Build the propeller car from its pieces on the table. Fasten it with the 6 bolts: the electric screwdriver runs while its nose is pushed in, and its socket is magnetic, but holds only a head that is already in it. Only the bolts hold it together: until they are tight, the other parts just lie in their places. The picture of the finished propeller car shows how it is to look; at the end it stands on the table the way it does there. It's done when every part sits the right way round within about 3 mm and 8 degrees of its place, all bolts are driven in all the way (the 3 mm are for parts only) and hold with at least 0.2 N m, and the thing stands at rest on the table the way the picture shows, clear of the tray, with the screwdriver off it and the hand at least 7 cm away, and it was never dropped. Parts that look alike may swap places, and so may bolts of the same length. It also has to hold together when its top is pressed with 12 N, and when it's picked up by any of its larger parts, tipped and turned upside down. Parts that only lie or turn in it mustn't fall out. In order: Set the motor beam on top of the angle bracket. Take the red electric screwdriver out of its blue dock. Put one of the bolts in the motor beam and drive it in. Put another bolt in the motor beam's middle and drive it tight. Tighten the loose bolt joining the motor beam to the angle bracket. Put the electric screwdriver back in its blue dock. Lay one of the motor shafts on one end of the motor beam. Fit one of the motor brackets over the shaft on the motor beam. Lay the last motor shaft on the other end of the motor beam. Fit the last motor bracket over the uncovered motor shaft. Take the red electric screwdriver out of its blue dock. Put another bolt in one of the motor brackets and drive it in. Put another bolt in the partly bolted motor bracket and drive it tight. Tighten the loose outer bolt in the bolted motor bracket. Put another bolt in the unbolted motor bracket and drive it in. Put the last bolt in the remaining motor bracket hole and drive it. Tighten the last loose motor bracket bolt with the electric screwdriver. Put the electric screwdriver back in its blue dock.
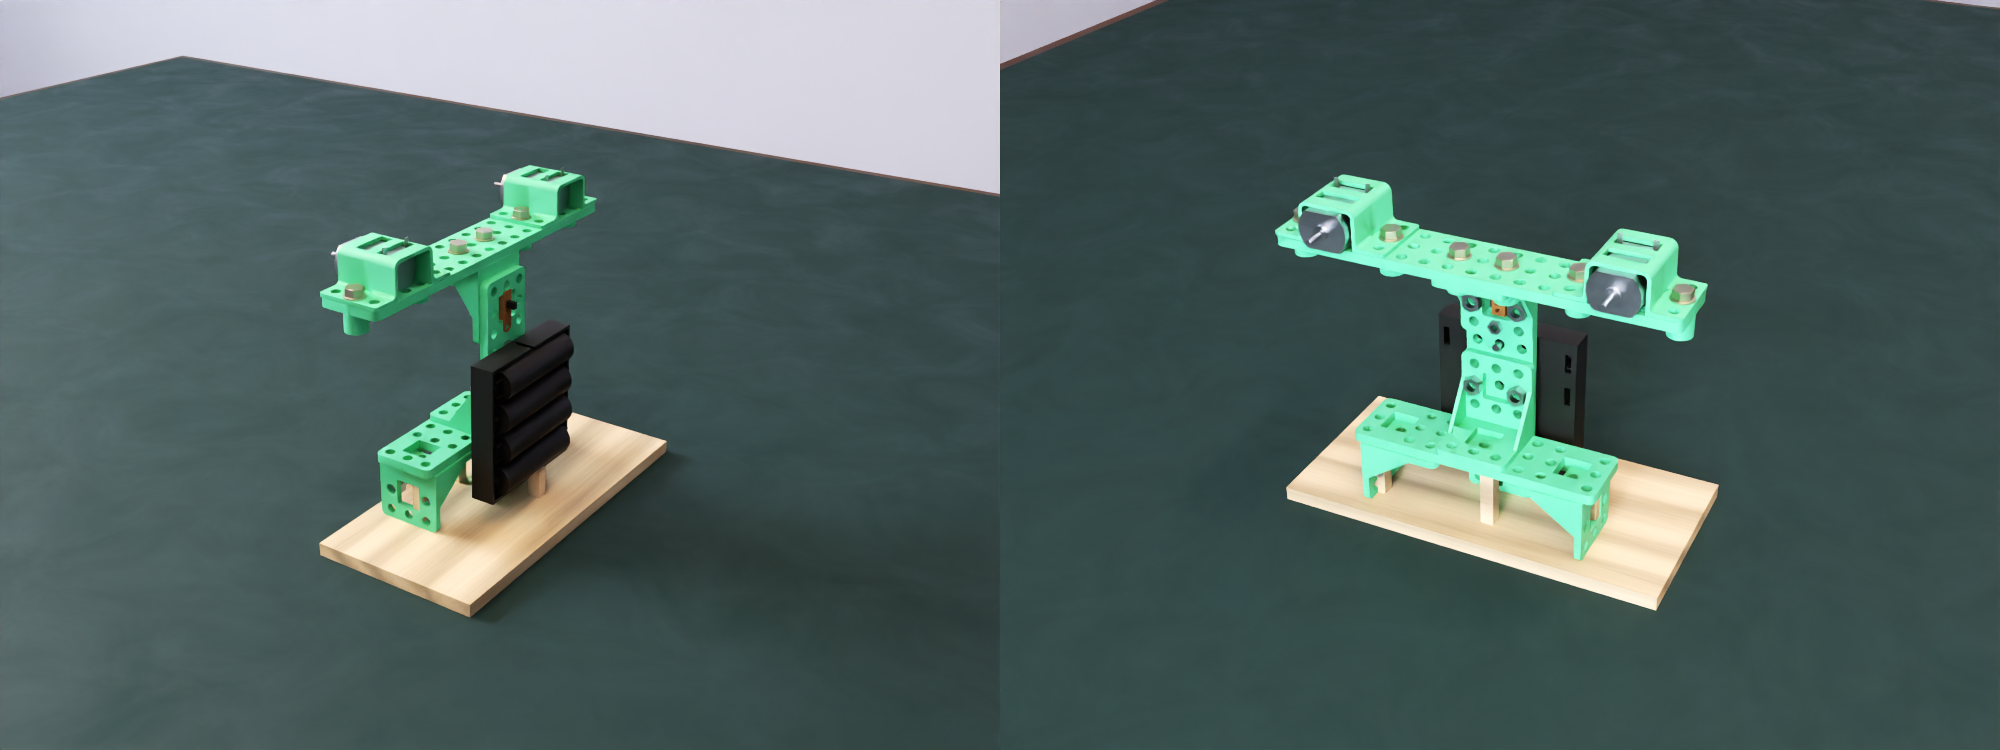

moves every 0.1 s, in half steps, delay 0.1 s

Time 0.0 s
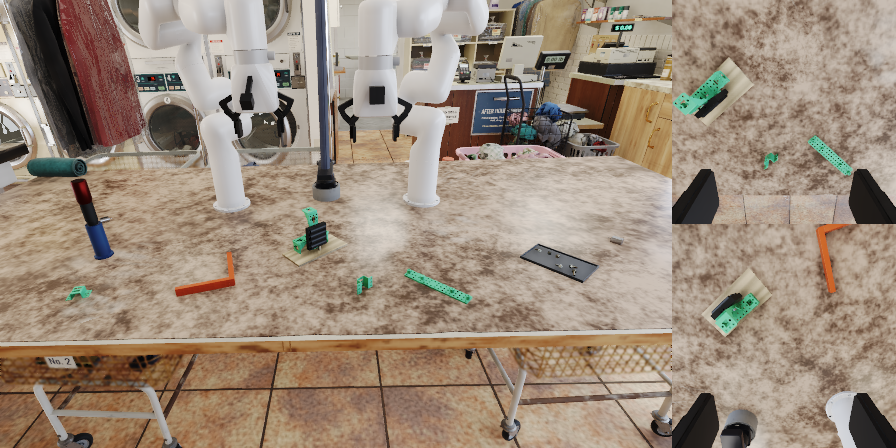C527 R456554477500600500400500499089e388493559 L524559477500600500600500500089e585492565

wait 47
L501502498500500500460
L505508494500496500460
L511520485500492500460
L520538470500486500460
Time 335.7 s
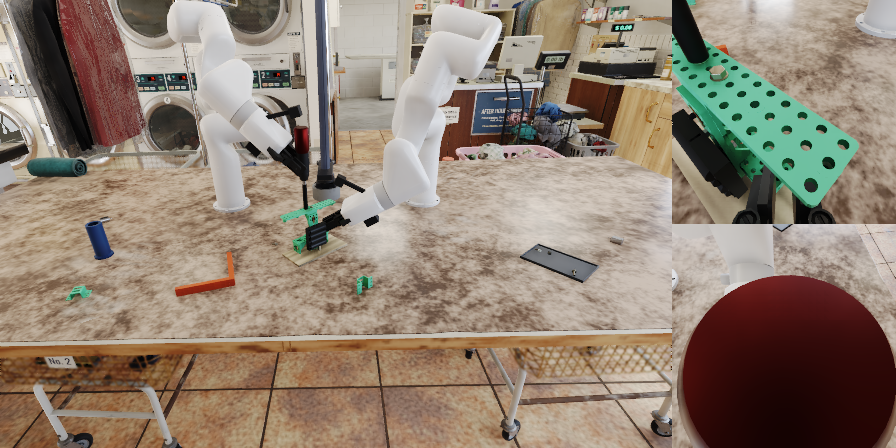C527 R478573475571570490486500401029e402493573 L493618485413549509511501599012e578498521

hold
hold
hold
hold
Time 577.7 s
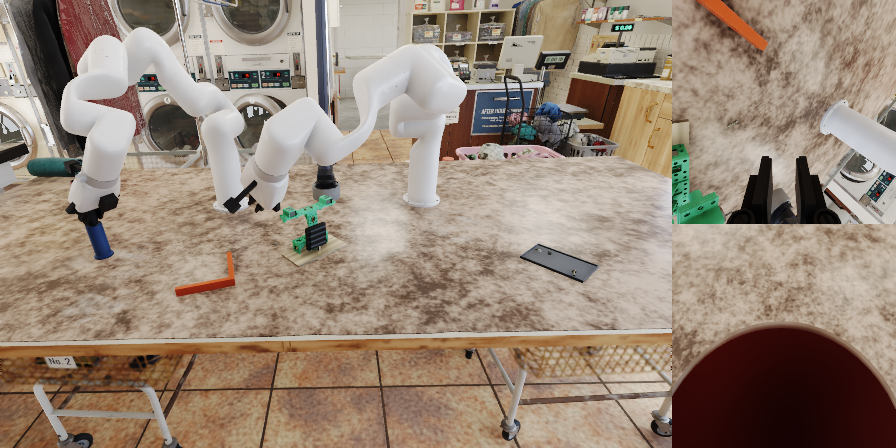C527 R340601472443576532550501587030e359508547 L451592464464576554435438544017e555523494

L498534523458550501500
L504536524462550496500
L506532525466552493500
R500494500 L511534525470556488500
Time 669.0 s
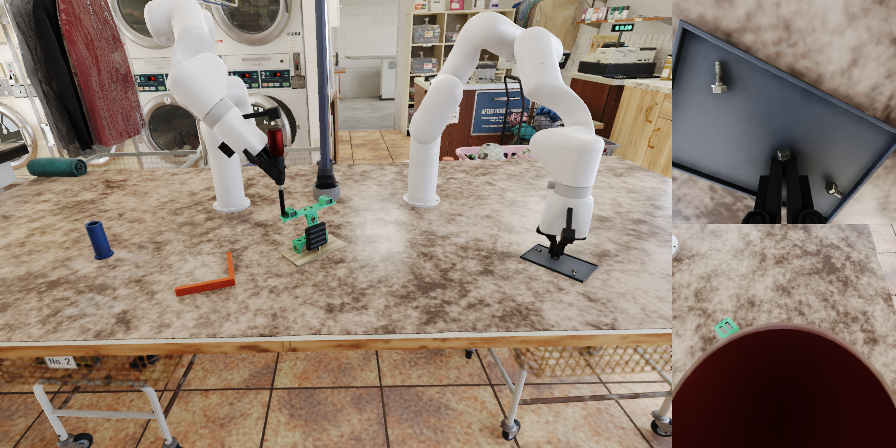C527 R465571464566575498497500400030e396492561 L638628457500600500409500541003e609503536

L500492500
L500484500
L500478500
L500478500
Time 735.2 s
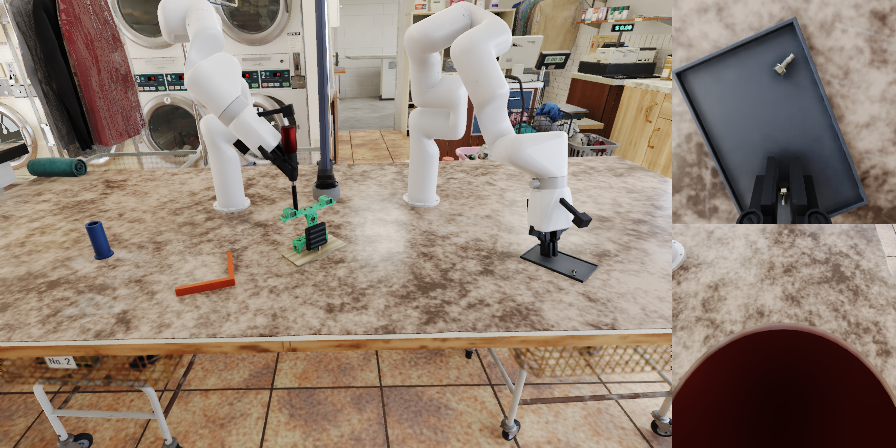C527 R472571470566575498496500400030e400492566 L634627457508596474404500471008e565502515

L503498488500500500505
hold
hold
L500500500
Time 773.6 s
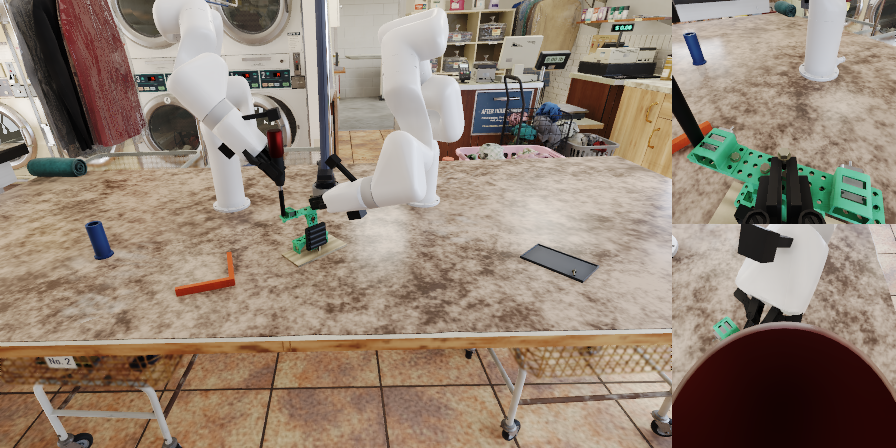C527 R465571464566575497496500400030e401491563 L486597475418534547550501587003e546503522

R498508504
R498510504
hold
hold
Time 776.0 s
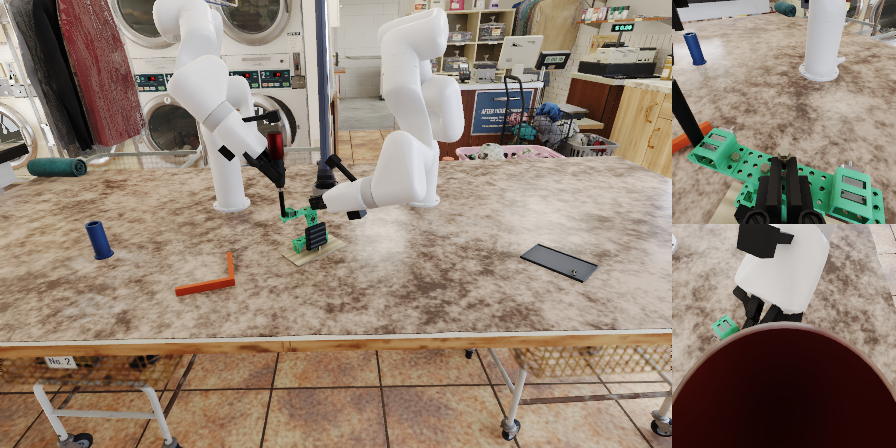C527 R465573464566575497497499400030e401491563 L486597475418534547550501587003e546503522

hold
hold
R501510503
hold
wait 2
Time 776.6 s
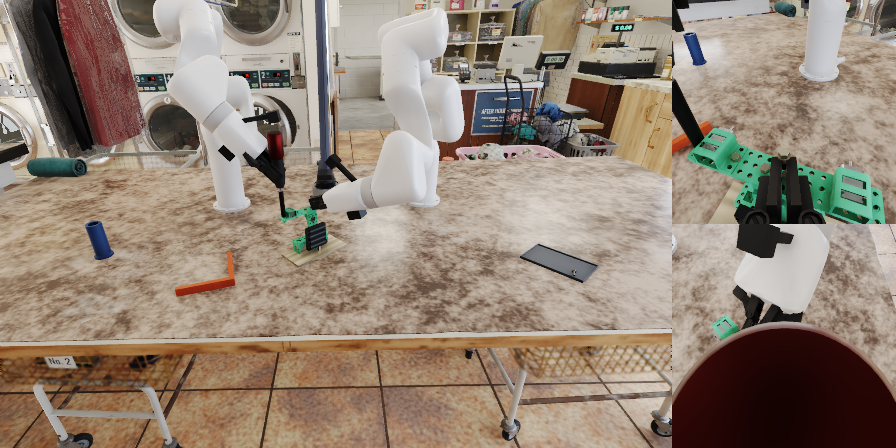C527 R465573464566575497496499400030e401491562 L486597475418534547550501587003e546503522

hold
Re525500503
hold
hold
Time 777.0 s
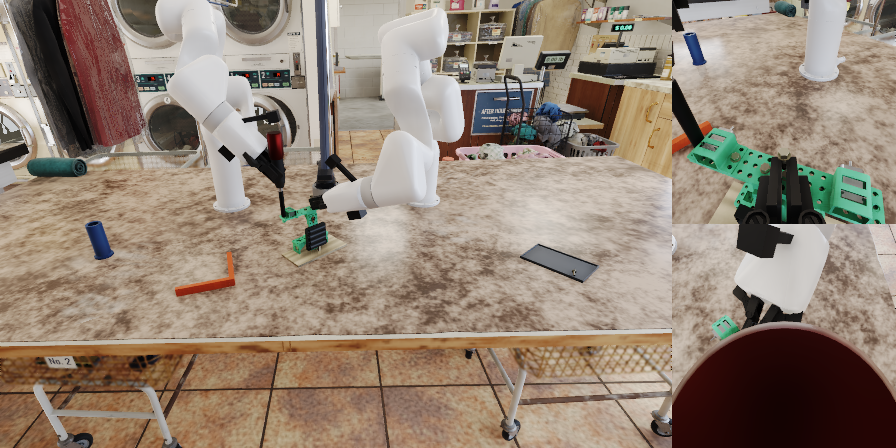C527 R465573464566575497496499400030e404491563 L486597475418534547550501587003e546503522

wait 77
R499506502
R503500499501500503500
R501496498
R500494500
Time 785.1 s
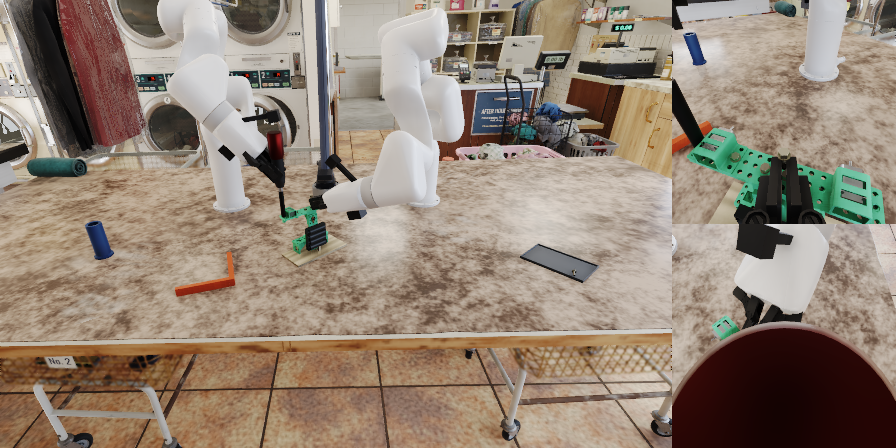C527 R465572463565576498497500400030e405491563 L486597475418534547550501587003e546503522

R497490501
R500484500
R500478500 L502506501
R500478500 L500502500
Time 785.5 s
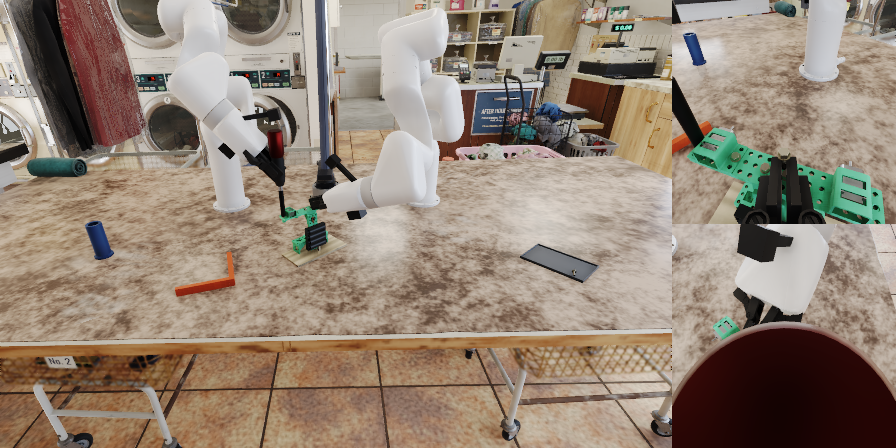C527 R465571464566575497496500400030e404491564 L486597475418534547550501587003e546503522

R500478500 L501498498
R501474498 L503494499
R500468500 L504486495
R500462500 L505480494500498500500
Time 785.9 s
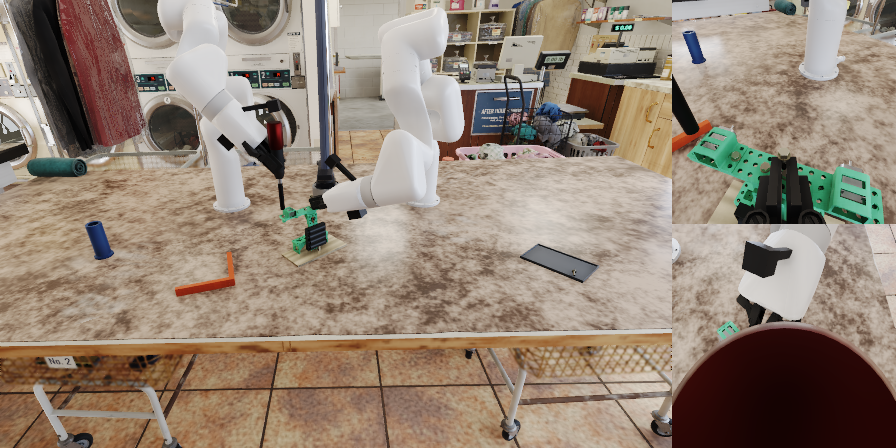C527 R465566464565576498496500400030e404492566 L487597475419534547550500587003e547502522

R499454497 L501476489500490500500
R498458499 L491476485500482500500
R498462499 L478482481498470499500
R498466499 L468490479497462501500
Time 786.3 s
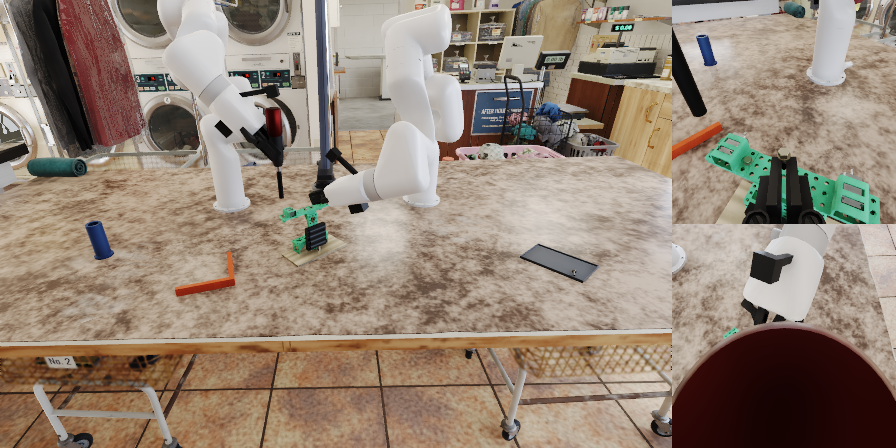C527 R465558464565576497496500400030e404492567 L486593472416534541544500590003e549500525

R500476500 L463496481500458504500
R498482499 L462494478500456509500
L461494480501456512500e519488522
L464494482503460512500
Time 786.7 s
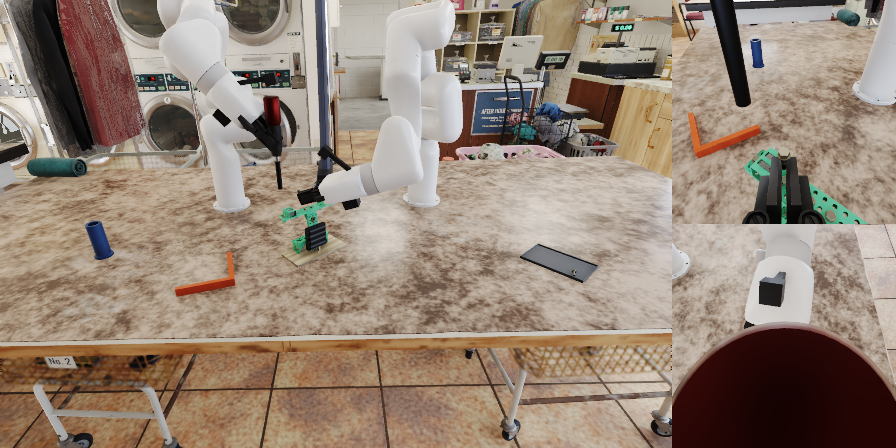C527 R465553463565576497496500400030e403492568 L478590467406530513514501599003e554496533

L468494483501468512500
L470492488500478509500
L475494493
L484496497501496503500
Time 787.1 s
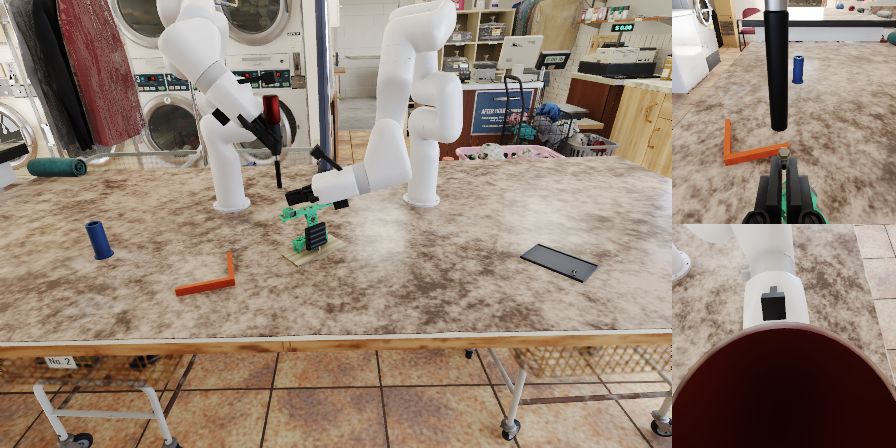C527 R465553463565576497496500400030e403492568 L472589464403524495495500600003e554495534

R500498500 L493498497
L496498498
hold
hold
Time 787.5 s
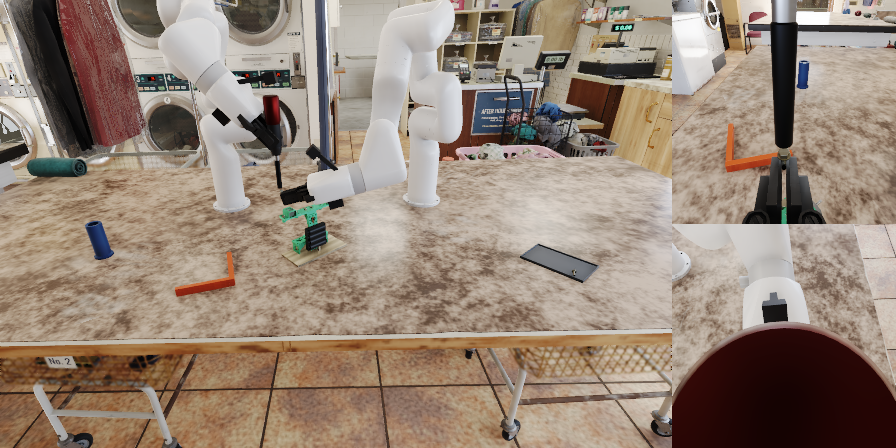C527 R465553463565576498496500400030e404492568 L470588463403522493493500600003e553496534

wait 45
L500498500
L500496500
L500494500
L498492499
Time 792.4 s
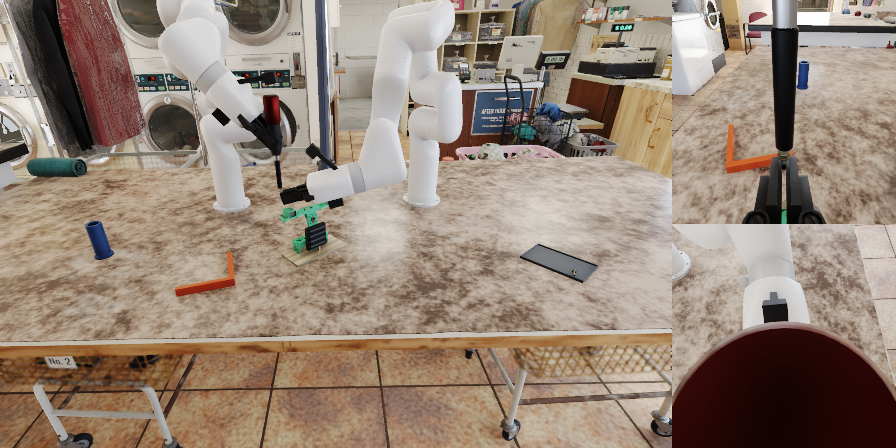C527 R465553463565576498496500400030e404492568 L470588463403522493493500600003e553495535

L498492499
L498494499
L498496499
hold
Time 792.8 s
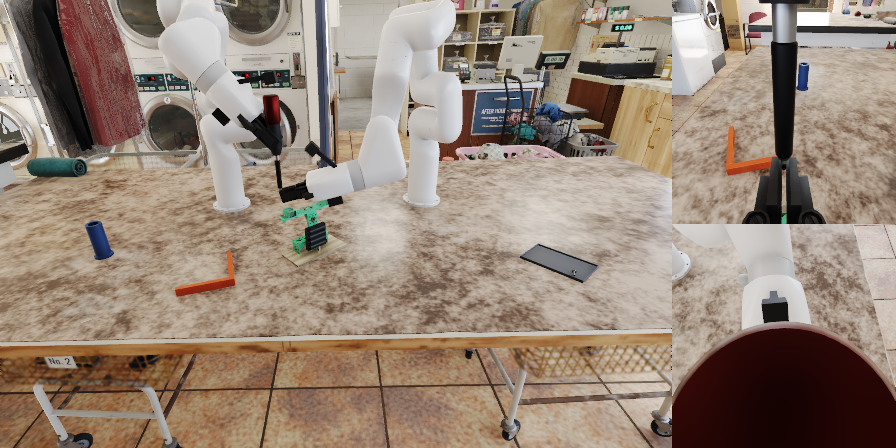C527 R465553463565576497496500400030e403492568 L469586463403522493493500600003e554495535

L498500499
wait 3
L502502501
hold
hold
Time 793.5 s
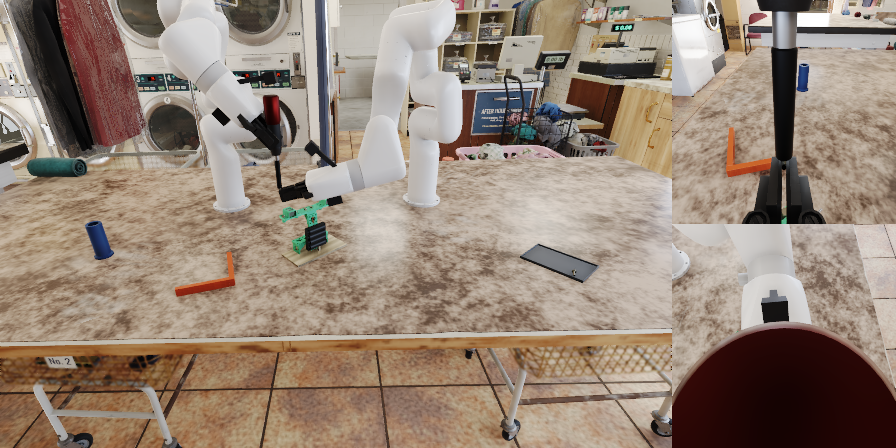C527 R465553463565576497496500400030e404492569 L469586463403522493493500600003e554495535

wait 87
L500502500500500500514
L501500498500500500506
hold
hold
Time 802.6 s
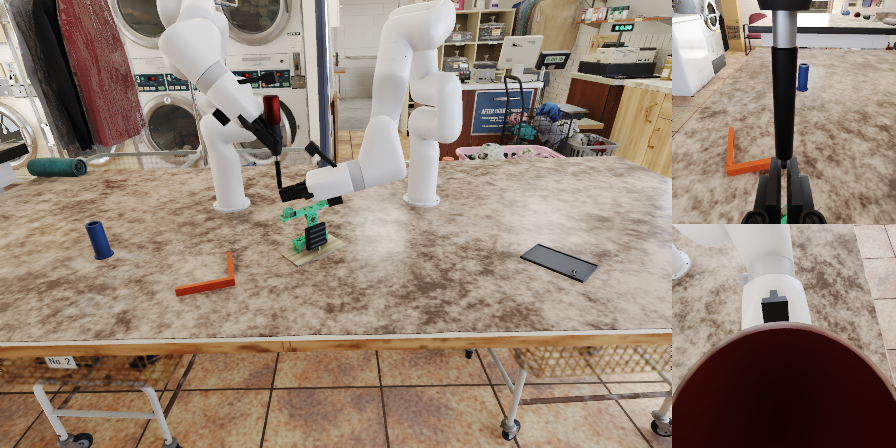C527 R465553463565576497496500400030e404492568 L470587463403522493493500600009e554495535

L500498500
L506500501
R501500503 L520502500501498498500
R508502506 L538506498508496497500
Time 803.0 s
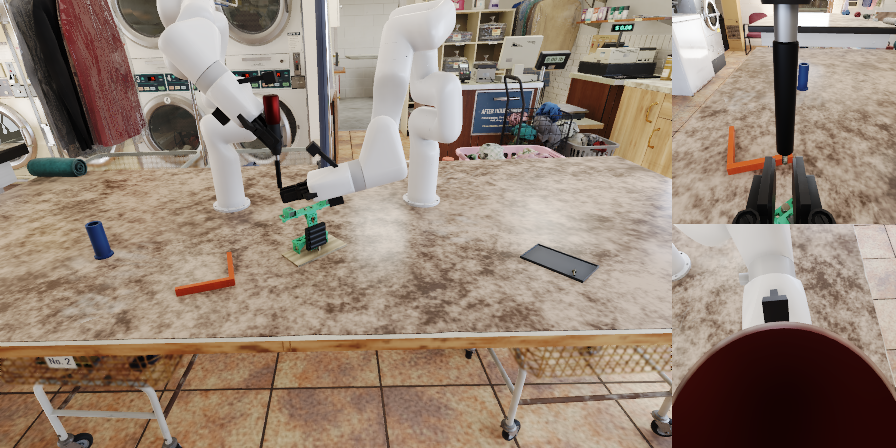C527 R465553464565576498496500400030e403492568 L472587463403523493492500600012e554495536

R518506513 L554508496520492494505
R533512524 L571512493538486489500
R545518536 L577510489550482488500
R558522546 L587514487558478485500
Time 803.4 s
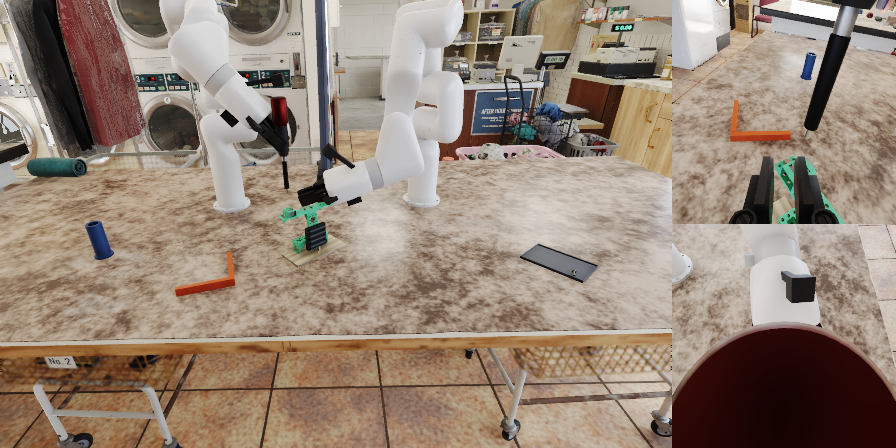C527 R470555467565576498496500400030e403492570 L483589462405530490484481597018e559494537

R561524550 L589514488563478483497
R553524547 L586514489564478481500
R547524541 L585516486562478480500
R540528534 L588518485562474480500
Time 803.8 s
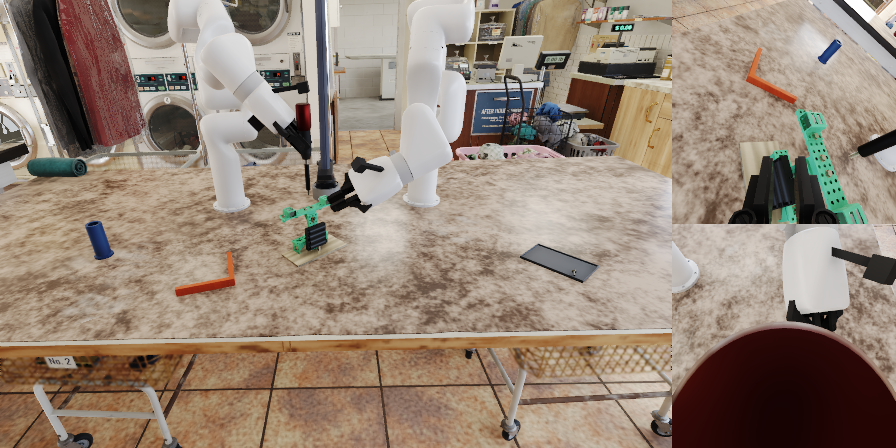C527 R483561478565576498496500400030e402494575 L504593460412547492462441571014e568492541

R528528526 L585516486561474482500
R515524516 L585516486558470483500
R509520509 L586518489556466479500
R504516502 L588516490554462478500
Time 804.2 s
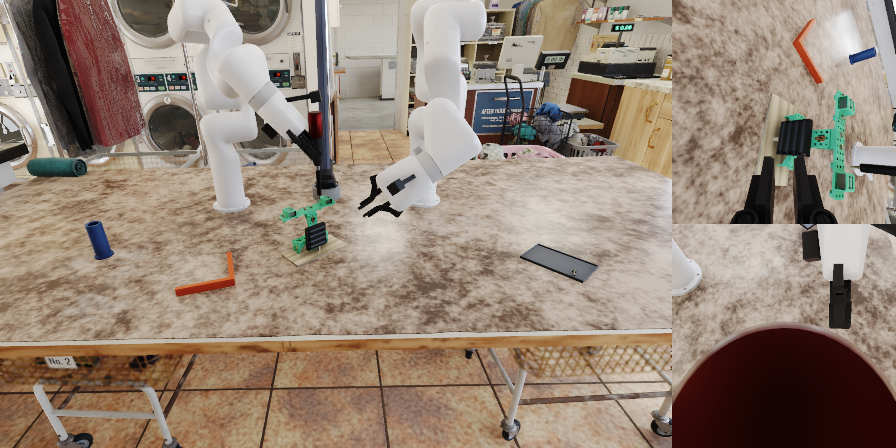C527 R488566482565576498496500400030e402494575 L523596457421561497441425530014e571492541

R500510500 L587514487552460478500
L587516487550458477500
L590518486550456477500
L585518486549458479500e484504477
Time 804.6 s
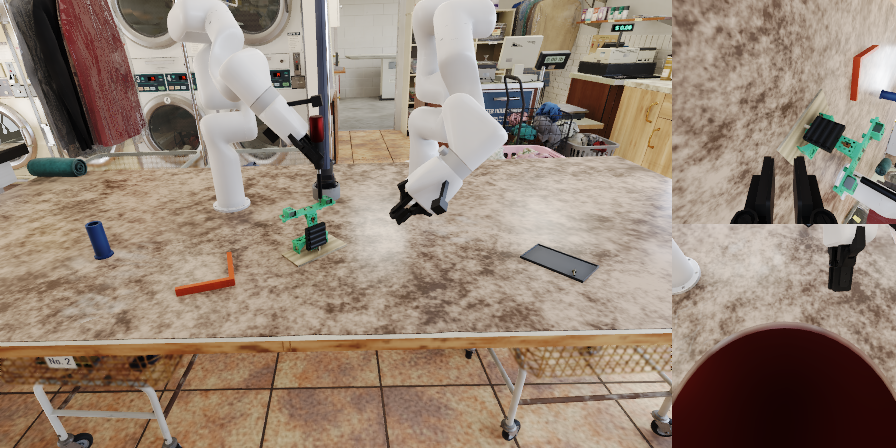C527 R488568482565576498496500400030e402494574 L542600455432573499428433481014e571492540

L582518485549458479500
L586518485548454476500
L586518491545452474500
L589518488538448474500e486508474
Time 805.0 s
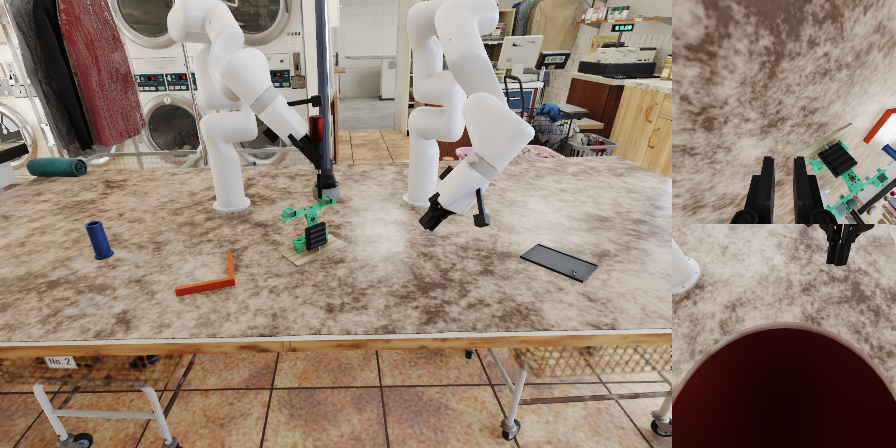C527 R488568482565576497496500400030e402494574 L558603452443582505431455443014e568493535

L584518486534448474500
L586516485532446473500
L583514487532446473500
L589514488531442470500e473522459
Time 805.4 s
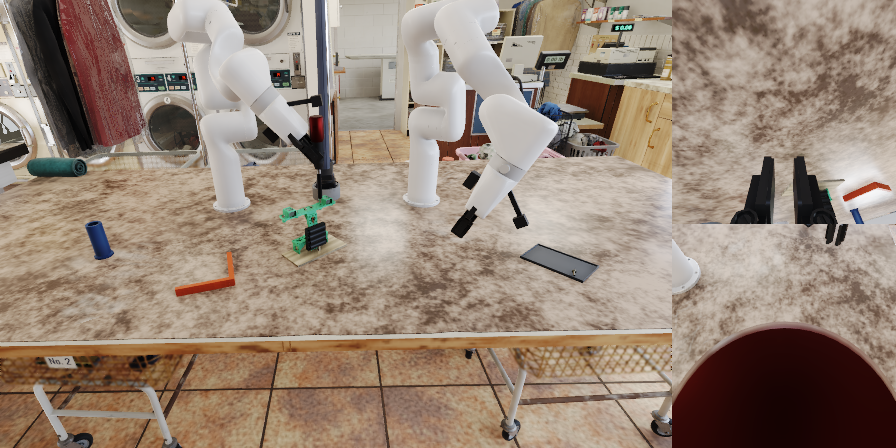C527 R488568482565576497496500400030e402494574 L578607449459591507459489409014e562496526

L586516489531444470500
L587514487529444471500
L586514489526444472500e474536446
L588514490520442470500
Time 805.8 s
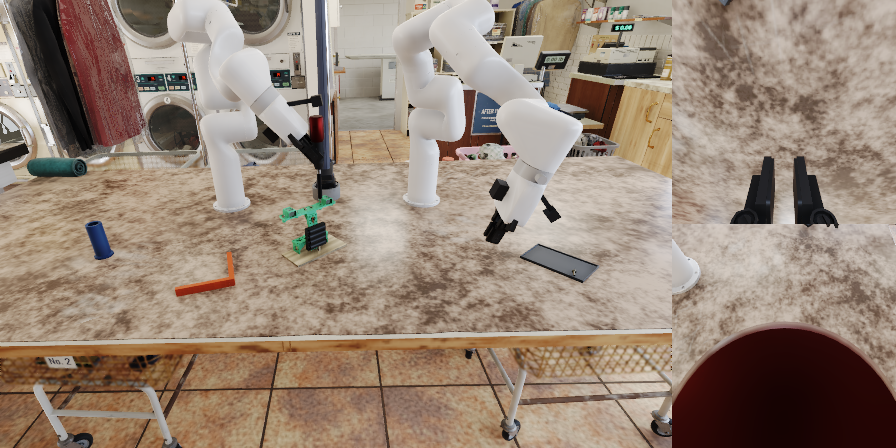C527 R488568482565576497496500400030e402494574 L594609447472595513495512401014e557501518

L586516491517442468500
L582516489512442468500
L588514490511440467500e487540457
L586516489509440467500
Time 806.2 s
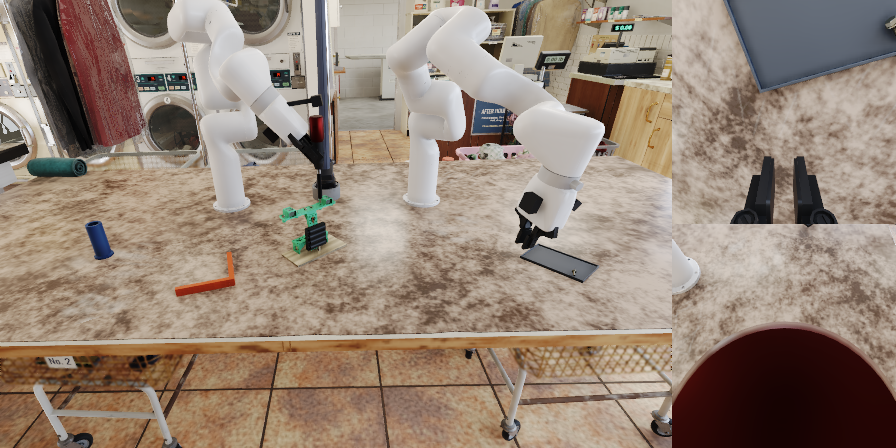C527 R488568482565576497496500400030e402494574 L615613445490598516546519413014e552512506

L586520485509440467500
L584520486508442468500
L580518488507446470500
L565522492505456474500
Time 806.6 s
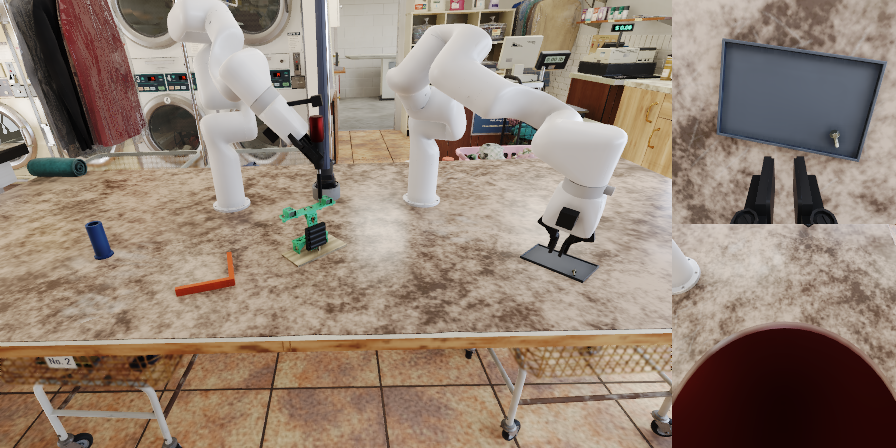C527 R488568482565576497496500400030e402494574 L631616442504598520578510438014e551521497

L548526496505468480500
L531526494501480487500
L517528497502488492500
L505520498
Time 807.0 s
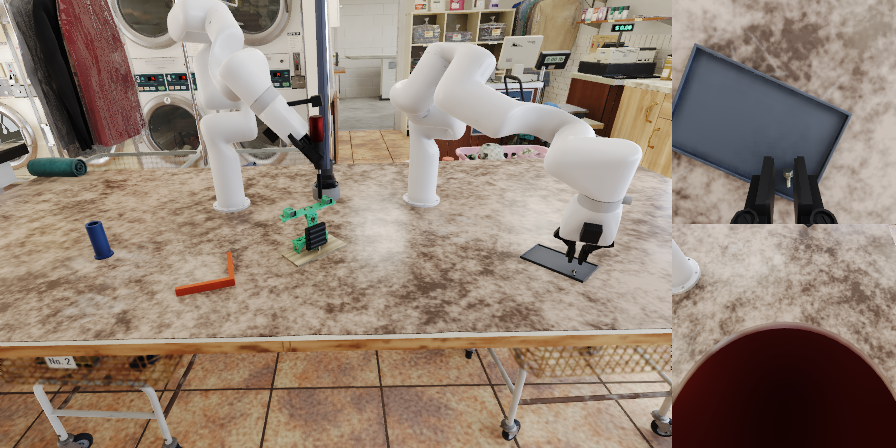C527 R488568482565576497496500400030e402494574 L640622441511596525590501457014e554533489

L500512500
hold
hold
L500502500
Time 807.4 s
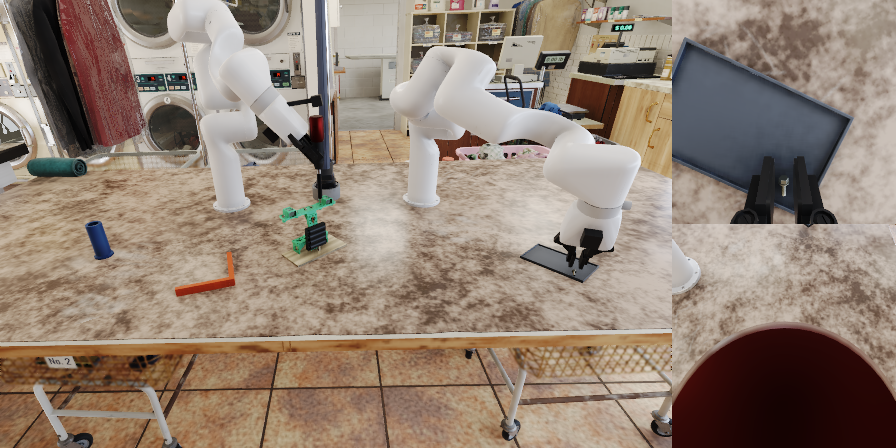C527 R488568482565576498496500400030e402494574 L640624441512596525591500458014e554534489

hold
hold
hold
hold
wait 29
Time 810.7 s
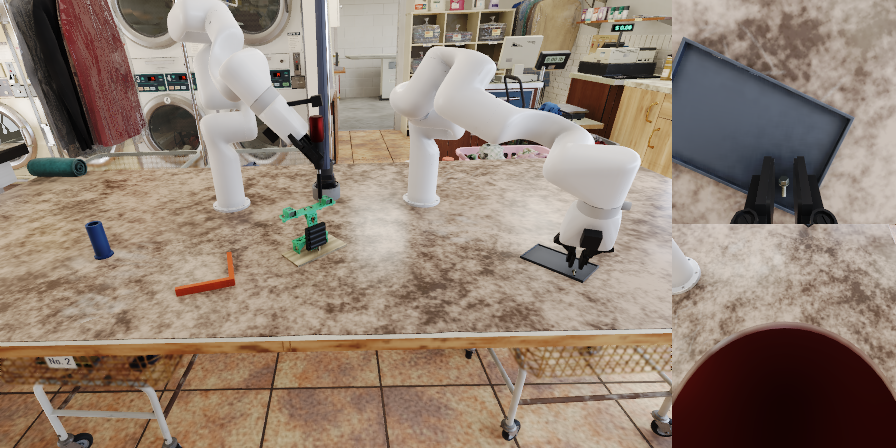C527 R488568482565576497496500400030e402494574 L640624441512596525590500457014e554534489

hold
hold
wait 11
R498502499
hold
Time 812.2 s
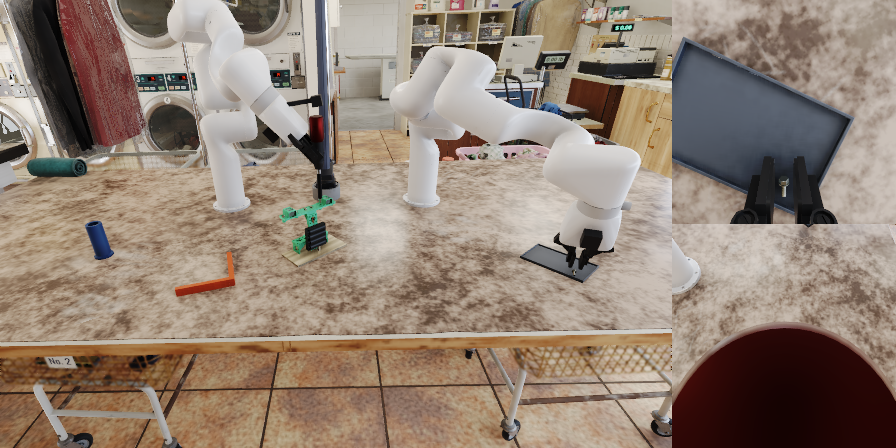C527 R488568482565576497496500400030e402494574 L640624441512596525590500457014e554534489

hold
R500500500
R500502500
hold
hold
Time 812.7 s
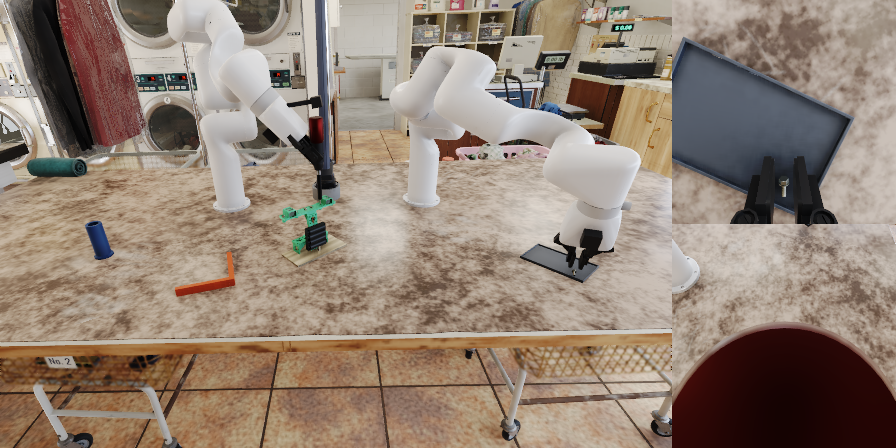C527 R488569482565576498496500400030e402493574 L640624441512596525590500457014e554534489

R500500500
R500502500
R500504500
hold
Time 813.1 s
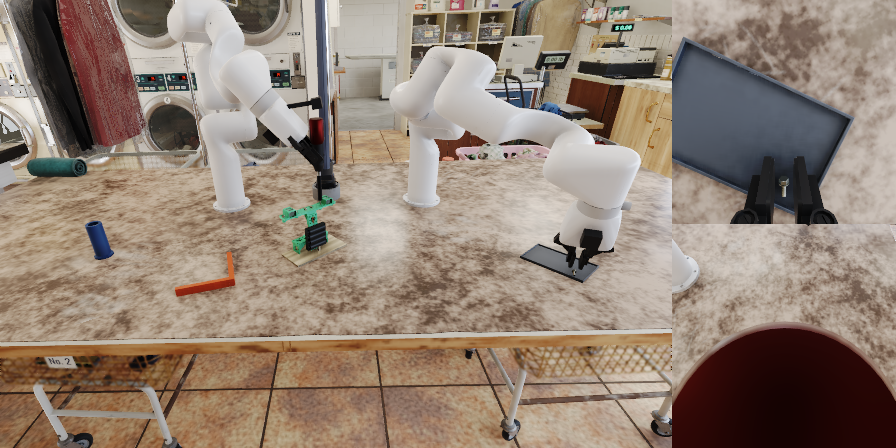C527 R488570482565576497496500400030e403493573 L640624441512596525590500457014e554534489

R500500500
R498500499
R497502501
hold
R497500501
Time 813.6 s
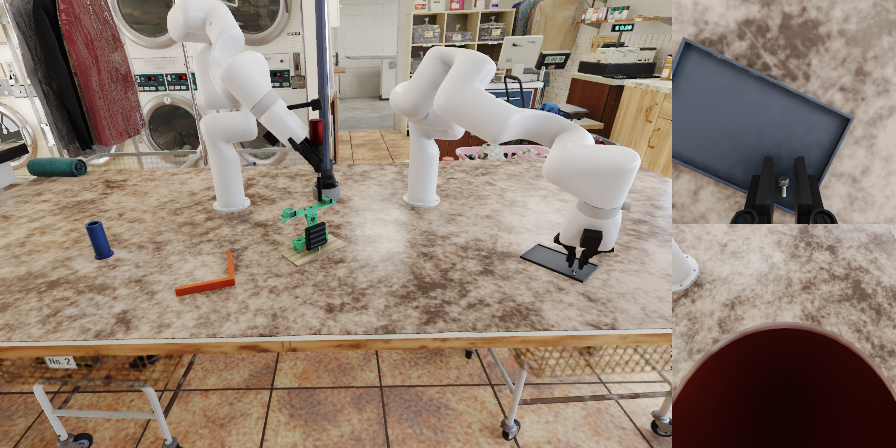C527 R487570482565576498496500400030e403493573 L640624441512596525590500457014e554534489

R498500499
hold
R500502500
hold
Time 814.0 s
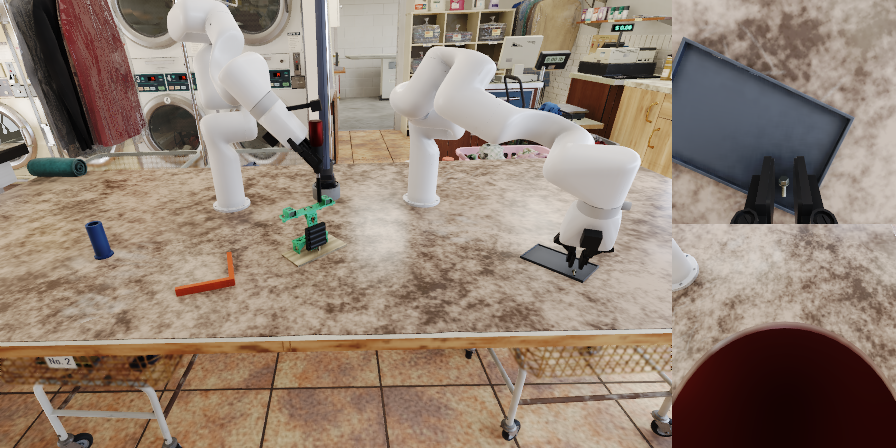C527 R487571482565576497496500400030e403493573 L640624441512596525590500457014e554534489

hold
R500500500
R500502500
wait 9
Re507500503
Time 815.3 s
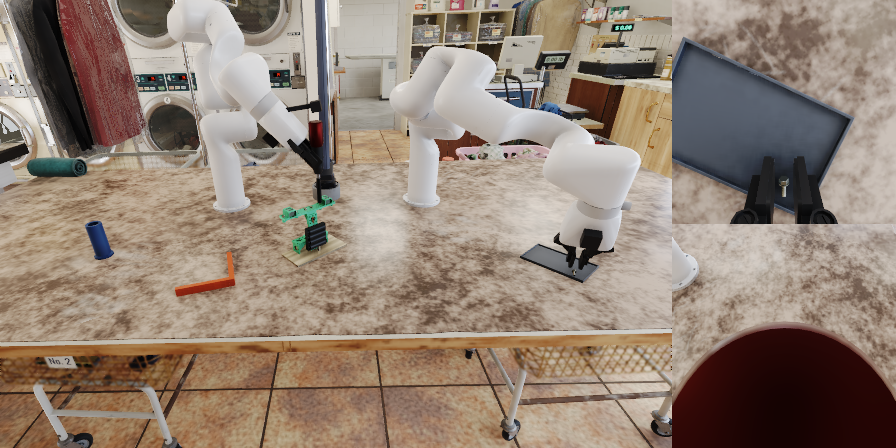C527 R487571482565576498496500400030e403493573 L640624441512596525590500457014e554534489

hold
hold
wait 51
L498502499
L499504497
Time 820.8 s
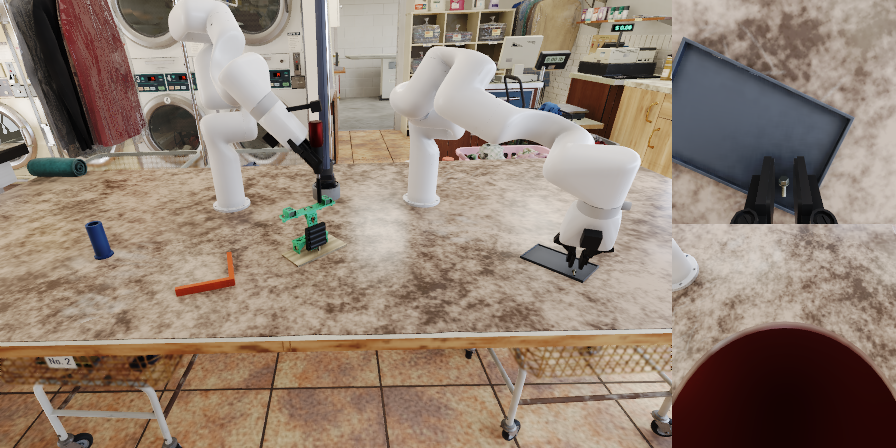C527 R487571482565576498496500400030e403493574 L640624441512596525590500457014e554534489

L501510498
L501512498
L500512500
L500508500
